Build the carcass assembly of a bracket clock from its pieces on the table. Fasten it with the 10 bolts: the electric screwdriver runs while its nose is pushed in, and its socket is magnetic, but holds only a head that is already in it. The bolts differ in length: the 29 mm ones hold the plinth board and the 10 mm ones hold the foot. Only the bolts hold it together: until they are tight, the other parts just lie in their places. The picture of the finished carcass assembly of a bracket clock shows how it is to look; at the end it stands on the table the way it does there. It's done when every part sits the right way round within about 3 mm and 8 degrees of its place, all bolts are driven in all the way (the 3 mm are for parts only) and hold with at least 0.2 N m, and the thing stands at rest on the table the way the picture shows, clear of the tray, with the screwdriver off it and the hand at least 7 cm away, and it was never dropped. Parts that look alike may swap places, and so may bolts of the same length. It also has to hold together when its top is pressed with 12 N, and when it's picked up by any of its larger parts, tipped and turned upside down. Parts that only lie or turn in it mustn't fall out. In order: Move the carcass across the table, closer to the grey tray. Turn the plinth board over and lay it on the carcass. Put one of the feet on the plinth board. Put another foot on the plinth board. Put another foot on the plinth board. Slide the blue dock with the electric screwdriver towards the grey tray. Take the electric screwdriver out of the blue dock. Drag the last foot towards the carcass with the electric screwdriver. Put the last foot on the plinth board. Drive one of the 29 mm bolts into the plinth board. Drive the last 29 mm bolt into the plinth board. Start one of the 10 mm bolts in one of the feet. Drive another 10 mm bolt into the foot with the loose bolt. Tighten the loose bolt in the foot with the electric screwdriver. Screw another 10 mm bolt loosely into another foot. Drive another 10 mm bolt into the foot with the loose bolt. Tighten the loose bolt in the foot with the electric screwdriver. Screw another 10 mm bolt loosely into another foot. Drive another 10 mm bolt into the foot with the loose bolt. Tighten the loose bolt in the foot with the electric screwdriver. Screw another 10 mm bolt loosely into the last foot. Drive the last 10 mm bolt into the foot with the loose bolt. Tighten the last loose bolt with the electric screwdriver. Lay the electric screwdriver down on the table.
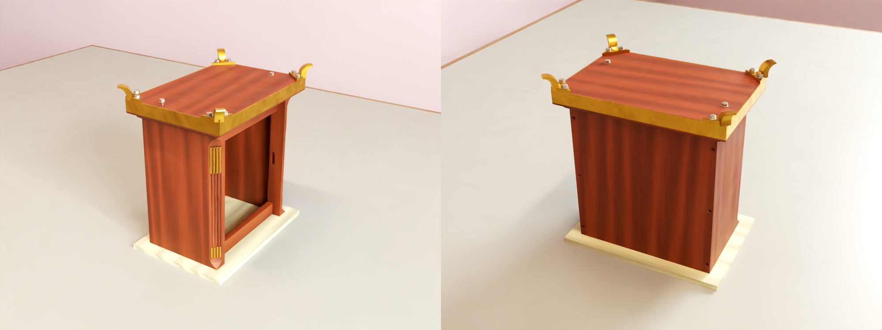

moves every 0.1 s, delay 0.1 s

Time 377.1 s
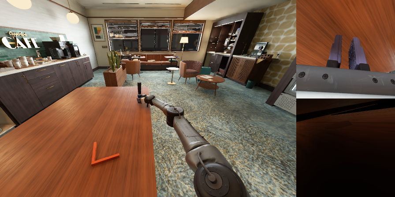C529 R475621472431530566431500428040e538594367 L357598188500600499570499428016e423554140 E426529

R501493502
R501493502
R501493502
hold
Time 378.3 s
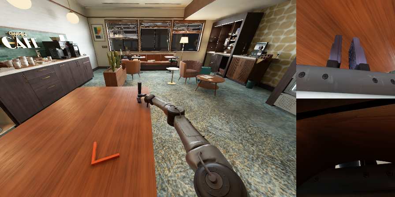C529 R475620472431529567430500428040e539593368 L357598188500600499570499428016e423554140 E426529

hold
hold
hold
hold
hold
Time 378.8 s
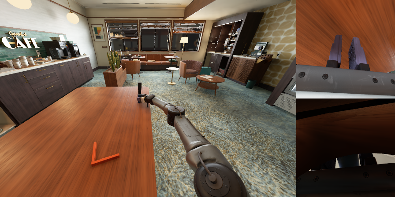C529 R475619472431529566430500428040e539592368 L357598188500600499570499428016e423554140 E426529

hold
hold
hold
hold
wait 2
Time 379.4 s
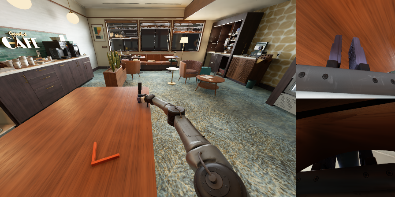C529 R475619472431529566430500428040e540592368 L357598188500600499570499428016e423554140 E426529

hold
hold
hold
hold
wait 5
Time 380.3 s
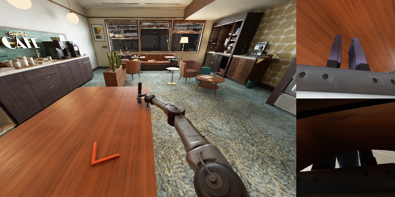C529 R475619472431529566431499428040e540592367 L357598188500600499570499428016e423554140 E426529

hold
hold
hold
hold
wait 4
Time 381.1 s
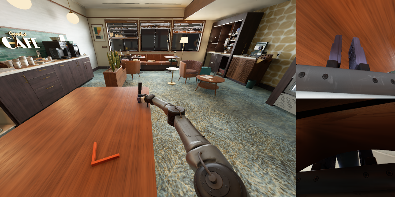C529 R475619472431529566431500428040e540592367 L357598188500600499570499428016e423554140 E426529

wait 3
R501501502
R501503502e497506499
R501505502
R501507502
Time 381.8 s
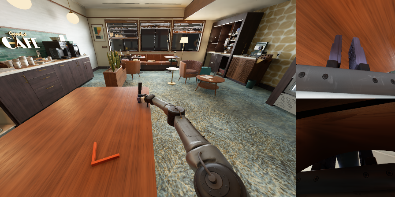C529 R475619472431529567430500428040e540593367 L357598188500600499570499428016e423554140 E426529

R500508502
R500509501
R500510500
hold
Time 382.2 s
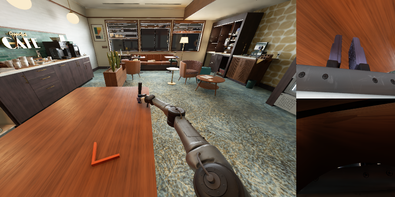C529 R475620472431528567430500428040e540594367 L357598188500600500570500428016e423554140 E426529

R499509499e495508498
R498509498
hold
R497509497
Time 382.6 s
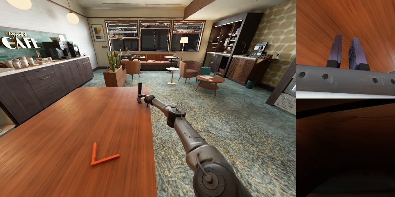C528 R475620472431528567430500428041e540596367 L357599188500600500570500428016e423554139 E426529

R497509496
R496509495
hold
hold
